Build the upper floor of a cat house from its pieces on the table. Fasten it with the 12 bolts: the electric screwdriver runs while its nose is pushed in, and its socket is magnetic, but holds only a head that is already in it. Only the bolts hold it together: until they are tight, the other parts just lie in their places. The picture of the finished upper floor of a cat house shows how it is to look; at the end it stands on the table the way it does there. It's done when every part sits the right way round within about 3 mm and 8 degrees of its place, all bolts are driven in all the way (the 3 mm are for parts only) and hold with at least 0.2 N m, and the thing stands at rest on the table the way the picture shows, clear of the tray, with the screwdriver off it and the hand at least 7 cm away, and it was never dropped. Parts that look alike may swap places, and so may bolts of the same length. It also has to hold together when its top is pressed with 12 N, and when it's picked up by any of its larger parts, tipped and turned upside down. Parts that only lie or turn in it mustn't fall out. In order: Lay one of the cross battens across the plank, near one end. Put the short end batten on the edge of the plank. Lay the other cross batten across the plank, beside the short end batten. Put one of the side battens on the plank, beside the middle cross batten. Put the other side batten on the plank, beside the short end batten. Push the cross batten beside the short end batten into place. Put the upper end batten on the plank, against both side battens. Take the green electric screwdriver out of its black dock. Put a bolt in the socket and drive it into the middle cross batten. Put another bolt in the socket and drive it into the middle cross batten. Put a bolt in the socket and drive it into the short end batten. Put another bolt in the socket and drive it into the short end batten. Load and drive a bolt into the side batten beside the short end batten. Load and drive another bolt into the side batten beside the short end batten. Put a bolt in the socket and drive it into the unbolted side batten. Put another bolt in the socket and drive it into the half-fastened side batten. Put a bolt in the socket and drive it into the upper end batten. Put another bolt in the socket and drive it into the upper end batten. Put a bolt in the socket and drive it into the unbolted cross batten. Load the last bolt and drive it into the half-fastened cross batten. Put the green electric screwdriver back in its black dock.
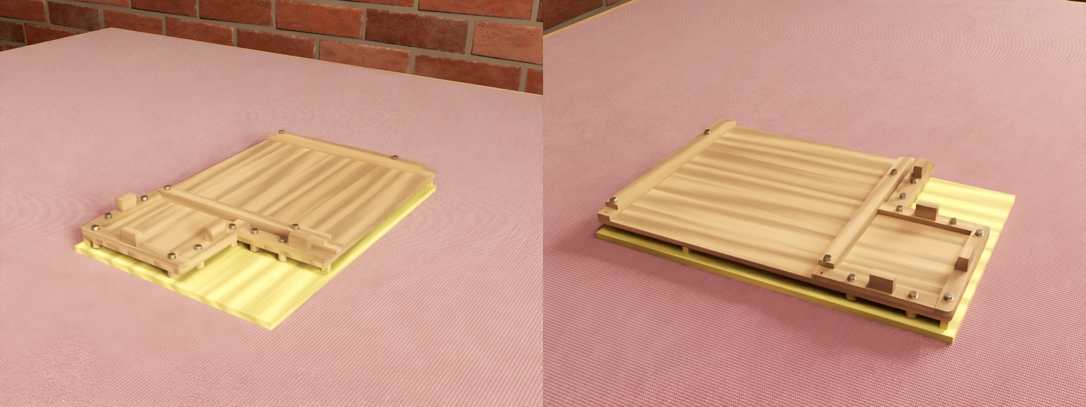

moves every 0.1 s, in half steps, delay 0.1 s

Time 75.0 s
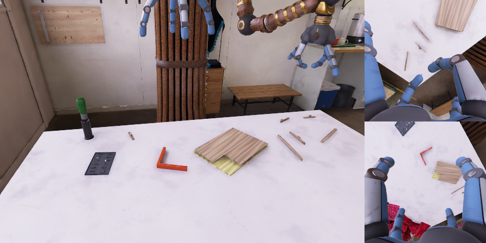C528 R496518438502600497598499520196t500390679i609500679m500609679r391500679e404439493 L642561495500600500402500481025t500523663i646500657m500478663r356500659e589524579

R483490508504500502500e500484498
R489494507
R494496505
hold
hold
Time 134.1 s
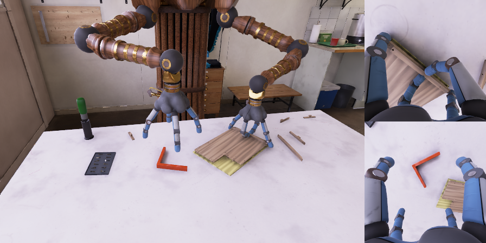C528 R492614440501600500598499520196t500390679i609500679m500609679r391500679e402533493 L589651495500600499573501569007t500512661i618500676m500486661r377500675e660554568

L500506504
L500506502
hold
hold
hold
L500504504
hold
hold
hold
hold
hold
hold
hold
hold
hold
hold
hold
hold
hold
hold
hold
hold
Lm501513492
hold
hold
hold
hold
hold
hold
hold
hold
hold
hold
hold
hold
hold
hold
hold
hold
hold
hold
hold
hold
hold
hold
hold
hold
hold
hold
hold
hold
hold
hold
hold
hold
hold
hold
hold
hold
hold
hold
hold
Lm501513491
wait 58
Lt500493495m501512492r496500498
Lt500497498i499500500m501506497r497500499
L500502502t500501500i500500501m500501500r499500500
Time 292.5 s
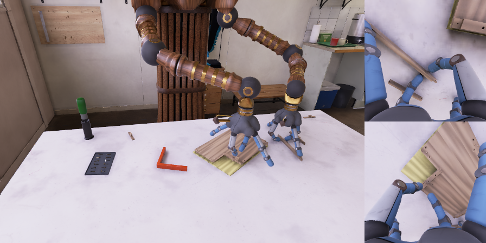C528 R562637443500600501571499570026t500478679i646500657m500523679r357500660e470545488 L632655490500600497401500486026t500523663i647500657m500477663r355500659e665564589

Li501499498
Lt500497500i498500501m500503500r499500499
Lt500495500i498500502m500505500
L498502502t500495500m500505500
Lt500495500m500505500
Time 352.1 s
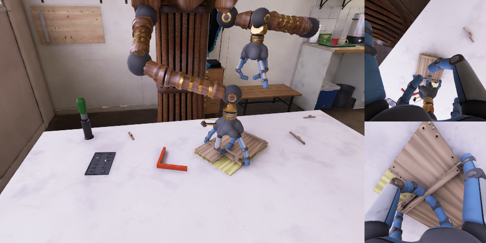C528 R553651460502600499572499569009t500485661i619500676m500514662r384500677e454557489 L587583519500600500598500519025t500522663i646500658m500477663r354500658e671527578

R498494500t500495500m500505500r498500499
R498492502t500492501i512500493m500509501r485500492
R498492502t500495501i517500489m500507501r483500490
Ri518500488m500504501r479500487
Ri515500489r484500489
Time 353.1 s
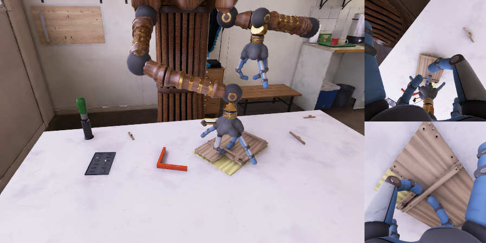C528 R553650460502600499572499569026t500477662i644500659m500523662r355500658e454556489 L587583519500600500598500519025t500522663i646500658m500477663r354500658e671527578

hold
Ri501500500
hold
hold
hold
hold
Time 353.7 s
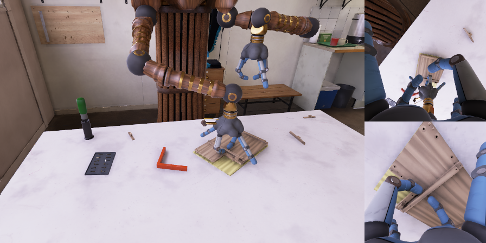C528 R553650460502600499572499569026t500477662i646500658m500523662r354500657e454556489 L587583519500600500598500519025t500522663i646500658m500477663r354500658e671527578

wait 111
Lt500501501m500499501
Lt500513509m500487509
Lt500536518m500459519
Lt500565517m500435517
Lt500567507m500434507
Lt500545498m500454497
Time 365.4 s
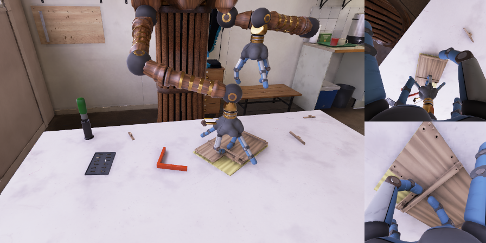C528 R553650460502600499572499569026t500477662i646500658m500523662r354500657e454556489 L587583519500600500598500519128t500575683i646500658m500427683r354500658e671527578

Lt500523495m500474495
hold
Lt500504499
hold
hold
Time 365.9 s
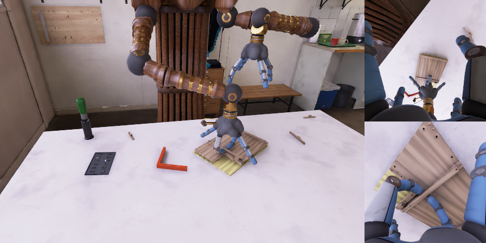C528 R553650460502600499572499569026t500477662i646500658m500523662r354500657e454556489 L587583519500600500598500519195t500609679i646500658m500390679r354500658e671527578

hold
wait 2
R498496502 L500500502t500495500m500504500
R498490504 L511504507500494500500t500490500m500510500
R498480502 L525510511500488500500t500488500m500512500
R498468500 L542518517500480500500t500490500m500512500e516512553
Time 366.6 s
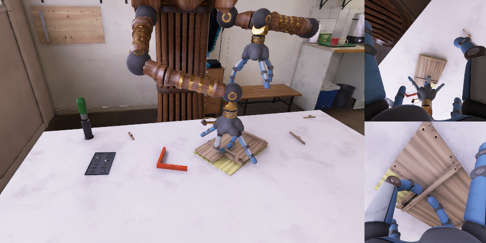C528 R553649460502600499572499569026t500477662i646500658m500523662r354500657e453556489 L588584520500600500598500521189t500604679i646500658m500395679r354500658e672527579

R500464500 L559526524500472500500t500493500m500511500
R500470500 L574534530498466498500t500496500m500512500
R498480502 L584540533500462498500t500495500m500512500
L590540532500460500500t500494500m500512500e512522603
R498496500 L592540532500460500500t500492500m500512500
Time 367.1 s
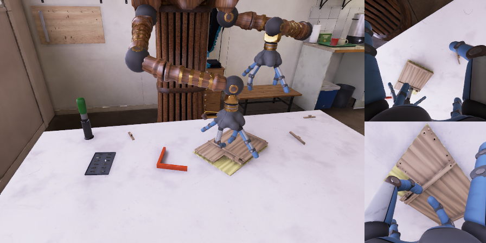C528 R553642460502600499572499569026t500477662i646500658m500523662r354500657e452552488 L609594527499600500586500551154t500590679i646500658m500416679r354500658e677534602

L592538534500460498500t500492500m500512500
L586536535500460498500t500492500m500512500
L582536531500462498500t500492500m500512500
L583536525500462498500t500492500m500512500e491514561
L587536526502462498500t500491500m500512500
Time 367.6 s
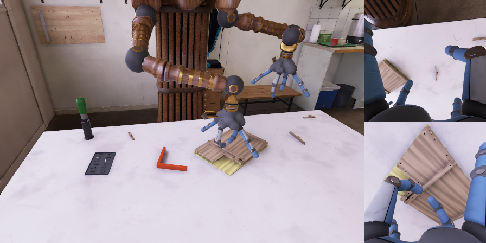C528 R553642459502600499572499569026t500477662i646500658m500523662r354500657e452552488 L634605536499600500560501580123t500577679i646500658m500435679r354500658e676540630

L590538528500462498500t500491500m500512500
L588540534500460498500t500489500m500512500
L585540539500460498500t500488500m500512500
L582536535500462498500t500488500m500512500e485514542
L584532531500462498500t500488500m500513500
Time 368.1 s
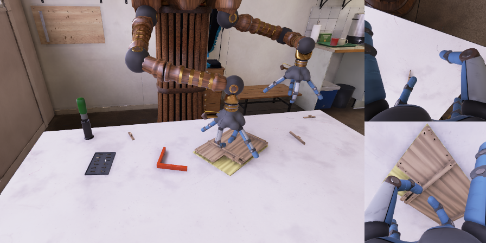C528 R553642459502600499572499569026t500477662i646500658m500523662r354500657e452553488 L657616544499600500529500596092t500563679i646500658m500451679r354500658e671546647

L590534530500462498500t500487500m500513500
L592538532500462498500t500487500m500513500
L592544534500464496500t500487500m500513500e490518515
Re506494499 L588548532500468496500t500487500m500508500
R496498502 L582550527500476498500t500487499m500507499
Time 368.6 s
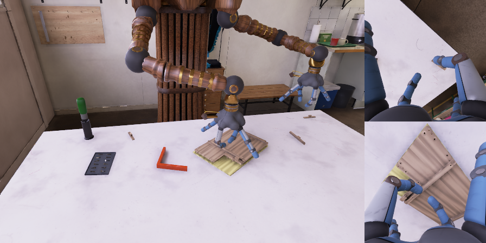C528 R553642459502600499572499569026t500477662i646500658m500523662r354500657e452553488 L686629553499600500490500599049t500540679i646500658m500472680r354500658e667551656

L575548522500484498500t500487499
L561546519500492498500t500498499m500503499
L546538515t500497498i497500502m500510496r503500502
L531526511t500492495i493500506m500517491r507500506
L519514506t500485493i492500506m500522488r508500506
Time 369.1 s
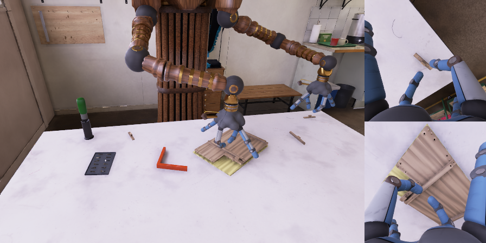C528 R553642459502600499572499569026t500477662i646500658m500523662r354500657e452552488 L704642559499600500479500598027t500528677i644500659m500481677r357500659e665556655

L506504503t500489495i492500506r508500506
Li492500506m500507496r508500506
Lt500498500i492500505m500501500r508500505
Li492500505r508500505
Lt500508507i508500495m500479512r493500495
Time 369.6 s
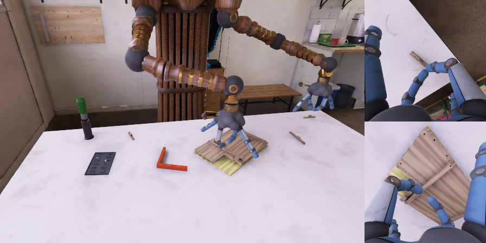C528 R553642459502600499572499569026t500477662i646500658m500523662r354500657e452552488 L705643559500600500479500598000t500515672i631500668m500498668r369500669e665557655

Li513500491m500479511r486500490
Li513500490
Lt500503502i506500494r491500493
Lt500500499i505500496
Lt500500499
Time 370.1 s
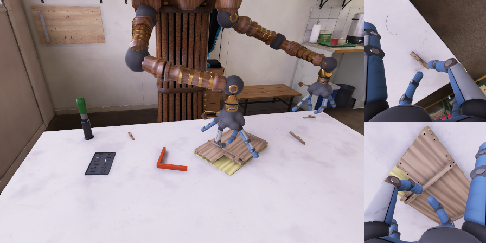C528 R553642459502600499572499569026t500477662i646500658m500523662r354500657e452552488 L705643559500600500479500598026t500523680i640500663m500478679r355500658e665557655

L498498502i505500496
Li504500496
hold
hold
hold
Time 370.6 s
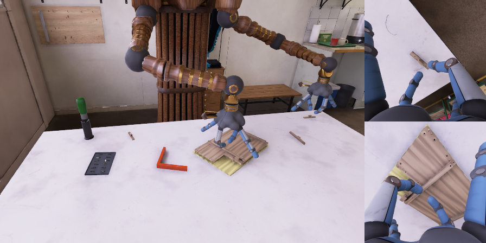C528 R553642459502600499572499569026t500477662i646500658m500523662r354500657e452552488 L705643559500600500479500598026t500523678i646500658m500477679r354500657e665557655

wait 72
L494500499
L489506495
L487512493
L485514492
L485518494e501506490
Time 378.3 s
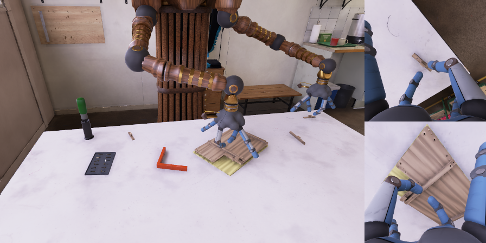C528 R553642459502600499572499569026t500477662i646500658m500523662r354500657e452552488 L704645558500600500479500598026t500523678i646500657m500477679r354500657e665558654

L488520497
L494516499
L496512500
L498508502
L498504502
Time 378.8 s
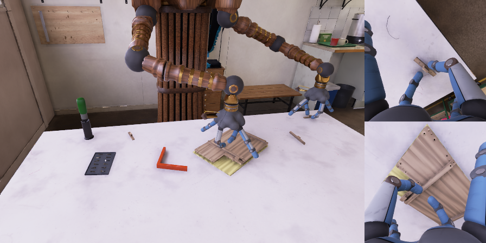C528 R553642459502600499572499569026t500477662i646500658m500523662r354500657e452552488 L702650557500600500479500598026t500523678i646500657m500477679r354500657e664560653

hold
hold
Lt500496500m500505500
hold
Lt500496500m500505500
Lt500496500m500505500
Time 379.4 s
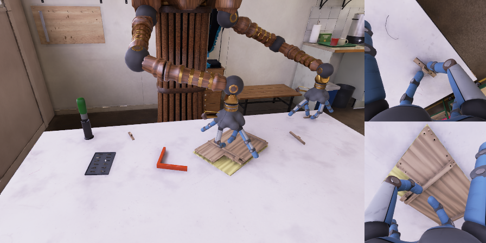C528 R553642459502600499572499569026t500477662i646500658m500523662r354500657e452552488 L702651557500600500479500598019t500520679i646500657m500481679r354500657e664561653

Lt500496500m500505500
Lt500496500m500505500
Lt500496500m500506500
Lt500496500m500506499
Lt500495500m500506499
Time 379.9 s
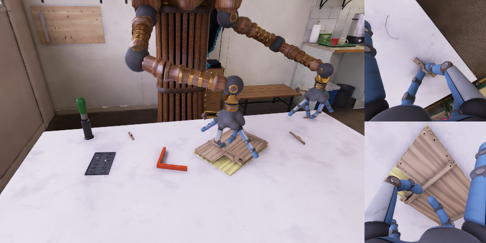C528 R553642459502600499572499569026t500477662i646500658m500523662r354500657e452552488 L702651557500600500479500598006t500514679i646500657m500488680r354500657e664561653

Lt500498499i499500501m500504498
Lt500496496i496500504m500508495r503500502
Lt500493495i492500506m500512492r507500506
Lt500492495i492500506r507500506
Li492500506r508500506
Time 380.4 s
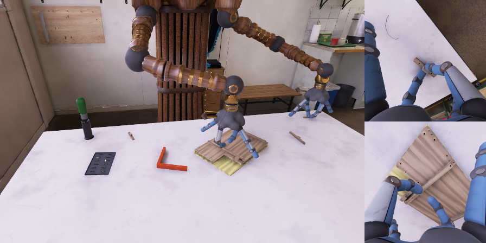C528 R553642459502600499572499569026t500477662i646500658m500523662r354500657e452552488 L702651557500600500479500598003t500513678i640500662m500490678r358500661e664561653

Li492500506r508500506
Li492500505r508500506
Li492500505r508500505
Li492500505r508500505
Li492500505r507500504
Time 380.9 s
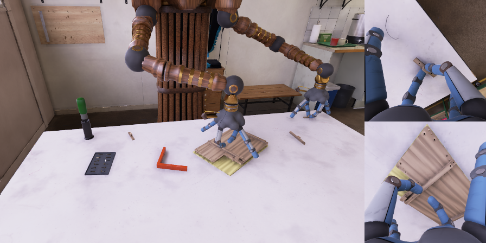C528 R553642459502600499572499569026t500477662i646500658m500523662r354500657e452552488 L702651557500600500479500598003t500513678i628500670m500490678r371500670e664561653

Li491500505r508500504
Li492500504
Li494500503r506500503
Lr506500503
hold
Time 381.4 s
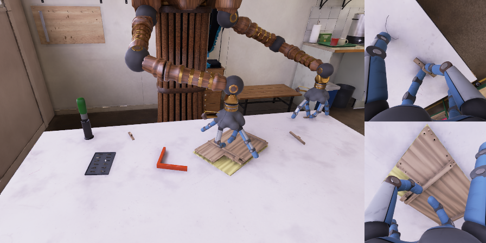C528 R553642459502600499572499569026t500477662i646500658m500523662r354500657e452552488 L702651557500600500479500598003t500513678i617500676m500490678r381500675e664561653

hold
Li499500500m500510494
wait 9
Lt500492495
hold
Lt500492496
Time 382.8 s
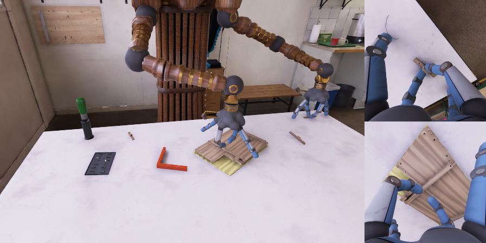C528 R553642459502600499572499569026t500477662i646500658m500523662r354500657e452552488 L702651557500600500479500598003t500513678i615500677m500490678r384500677e664561653

hold
hold
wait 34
Lt500492495
hold
Lm501510494
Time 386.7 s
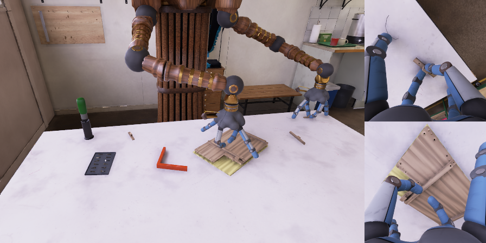C528 R553642459502600499572499569026t500477662i646500658m500523662r354500657e452552488 L702651557500600500479500598003t500512678i615500677m500490679r384500677e664561653

hold
hold
Lm500511494
R494492499 L498494502
R486484498 L498488502
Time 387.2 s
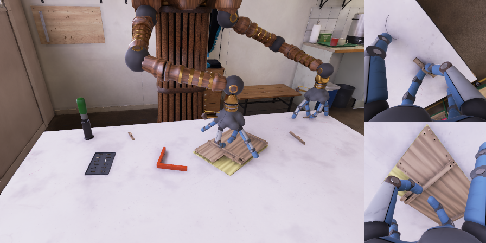C528 R553642459502600499572499569026t500477662i646500658m500523662r354500657e452552488 L702651557500600500479500598003t500512678i615500677m500489679r384500677e664561653

R467472494 L492476499
R446458488 L481466492
R434448485 L464458482
R428444484e441468495 L447450472
R424444482 L430456466500498500500e510490481
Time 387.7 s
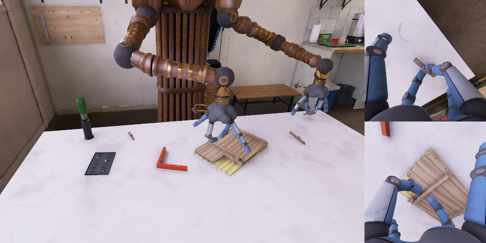C528 R540631456502600499572499569026t500478662i646500658m500523662r354500657e441548487 L696643554500600500479500598003t500512678i615500677m500489679r384500677e665559653

R417444479502502502500 L419472461500496500500
R415446477 L413486457500494500500t500493496
R415446477 L408492454500492500500
R413444477502502502500e437466509 L408496454500490502500e507520453
R411442476 L411498456500490502500
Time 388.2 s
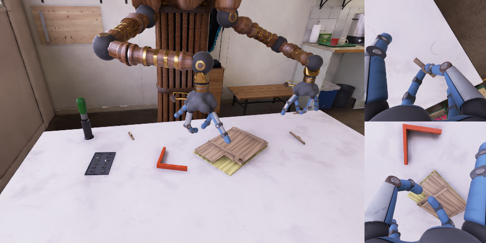C528 R517616450502600500573499568026t500478662i646500658m500523662r354500657e421540488 L673637542501600500474501596003t500512678i615500677m500489679r384500677e666560647

R413442476500502502500 L413498459500492500500
R415442475e445466516 L407498464500492500500
R415444477 L403498464500490502500
R413444477502502502500 L405496462500490502500
R413448479e452468519 L405496460500492500500e497528434
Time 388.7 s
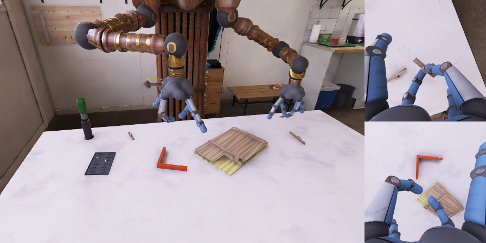C528 R493600443501600499574500567026t500478662i646500658m500523662r354500657e402530493 L647637531500600500464500593003t500512678i615500677m500489679r384500677e666567635

R417446479 L405494456500492500500
R421446481500502500500 L406496452500490502500
R427450480 L408496450498490502500e486528415
R442462486e479476512 L408498450498490500500
R463476492 L408498454500490500500e476524412
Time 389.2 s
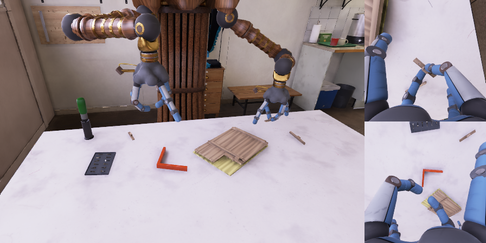C528 R472586437501600500575499566026t500477662i646500658m500523662r354500657e389523499 L622636517500600500456500590003t500512678i615500677m500489679r384500677e663575615

R481488496500502502500 L407500456500490500500e486508407
R492498499 L403502457498492500500e489496403
L402498453498492500500
L400500453498490502500e457518406
L402500455498490502500
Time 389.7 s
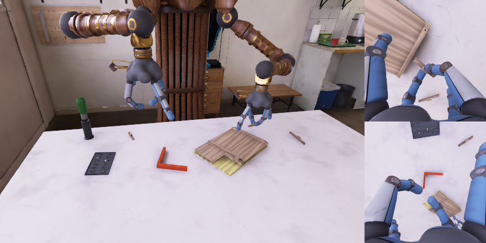C528 R468584436500600500576500566026t500478662i646500658m500523662r354500657e387521501 L597637505501600500448500585003t500512678i615500677m500489679r384500677e657577589

L405500456498490500500e461492406
L407500456498490500500e465474401
L413498457498492500500
L413500457498492502500e443506424
Re506496497 L409500458498490502500
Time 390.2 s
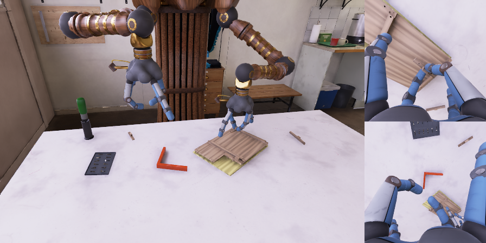C528 R468584436500600500576500566026t500478662i646500658m500523662r354500657e386521501 L568637491501600501439500579003t500512678i615500677m500489679r384500677e645577563

L407500456498490500500e429504425
R500498504e506498495 L406500450498492500500
L408504450498492502500e424504430
L412504451496494502500
L419516461496496500500
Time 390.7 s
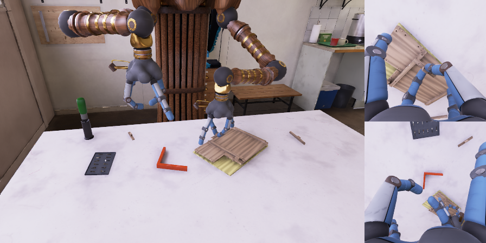C528 R468584436500600500576500566026t500478662i646500658m500523662r354500657e386519501 L544638478501600501433500574003t500512678i615500677m500490679r384500677e625577542

L428524470e435502459
L447520478
L468512483
L485504492
L496500498498500502500
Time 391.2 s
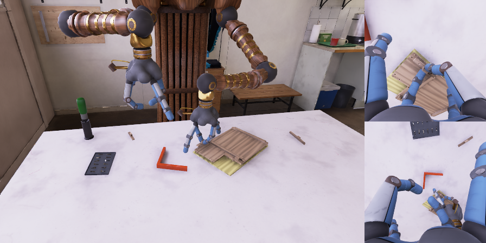C528 R468584436500600500576500566026t500478662i646500658m500523662r354500657e386519501 L526643469501600500431500573002t500512678i615500677m500490679r384500677e609577532

hold
hold
hold
hold
hold
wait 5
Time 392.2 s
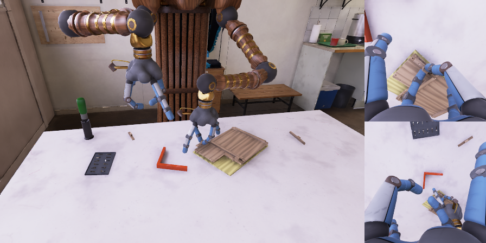C528 R468584436500600500576500566026t500478662i646500658m500523662r354500657e386519501 L526643469500600500431500573002t500512678i615500677m500490679r384500677e609577532

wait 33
Lm499511494
hold
Lm500511494
hold
hold
hold
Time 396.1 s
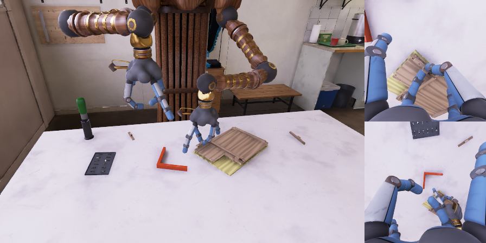C528 R468584436500600500576500566026t500478662i646500658m500523662r354500657e386519501 L526643469500600500431500573002t500512678i615500677m499490679r384500677e609577532

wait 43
L500502504498500498500
L500506504496502496500
L500508504
L500508504498502498500
L502508504
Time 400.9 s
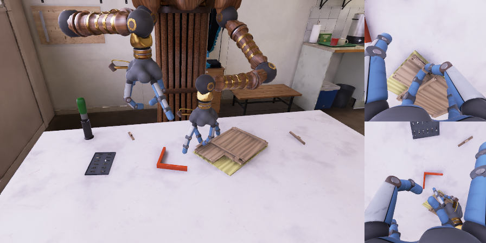C528 R468584436500600500576500566026t500478662i646500658m500523662r354500657e386519501 L526644469502600498432503573002t500512678i615500677m500490679r384500677e609578533

L502506504
hold
L502500502
L502502502
L500504502
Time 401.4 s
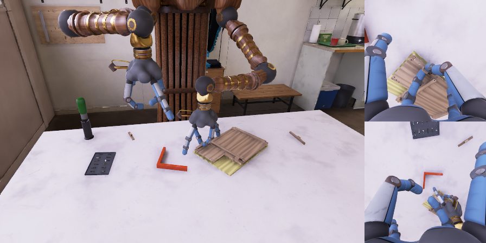C528 R468584436500600500576500566026t500478662i646500658m500523662r354500657e386519501 L526646469502600497432504574002t500512678i615500677m500490679r384500677e608578533

L500504502
L502504504
hold
L498504504
hold
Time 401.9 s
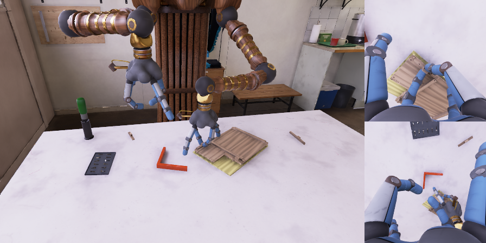C528 R468584436500600500576500566026t500478662i646500658m500523662r354500657e386519501 L526647469502600497432504574002t500512678i615500677m499490679r384500677e609579533

L498504502m501512494
hold
L500502502e500494496
Lt500496498m501509494
hold
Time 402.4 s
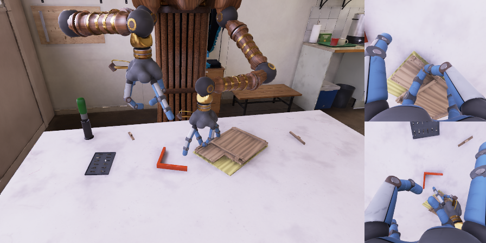C528 R468584436500600500576500566026t500478662i646500658m500523662r354500657e386519501 L526647469503600497432504574000t500509676i615500677m499493677r384500677e609578533

hold
Lm501509495
hold
hold
hold
hold
hold
hold
hold
hold
hold
hold
hold
hold
hold
hold
hold
hold
hold
hold
hold
hold
hold
hold
hold
hold
hold
hold
hold
hold
hold
hold
hold
hold
hold
hold
hold
hold
hold
hold
hold
Lm502509495
hold
hold
hold
hold
hold
hold
hold
hold
hold
hold
hold
hold
hold
hold
hold
hold
hold
hold
hold
hold
hold
hold
hold
hold
hold
hold
hold
hold
hold
hold
hold
hold
hold
hold
hold
hold
hold
hold
Lm502508495
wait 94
Lm502507496
Lt500498499m501503498
Lt500501500m500499500
L500498502
L502496502t500502500m500498500
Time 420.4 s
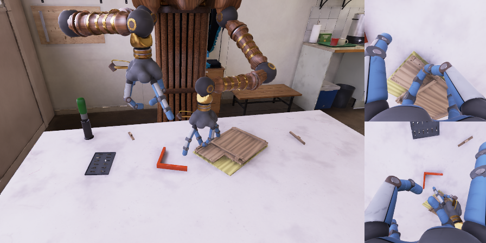C528 R468584436500600500576500566026t500478662i646500658m500523662r354500657e386519501 L526647469502600497432504574000t500510677i615500677m499492677r384500677e609578533

L502494502t500502500m500498500
L500490502t500504500m500496500
L500490502t500511501i514500493m501488501r485500492
L500494502i517500491r480500488
Lt500506502i517500490m501491502r479500487
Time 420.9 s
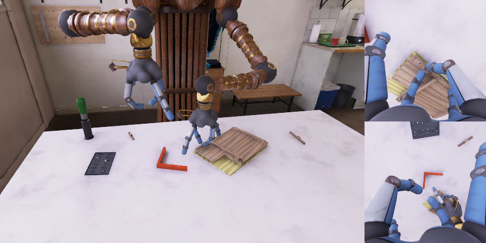C528 R468584436500600500576500566026t500478662i646500658m500523662r354500657e386519501 L526645469502600497432504574014t500518677i623500674m499484677r377500674e609577533

Lt500502501i516500489r484500489
Lt500501501i513500490r489500492
Li510500492m500499500r494500495
Lm500499500r497500497
hold
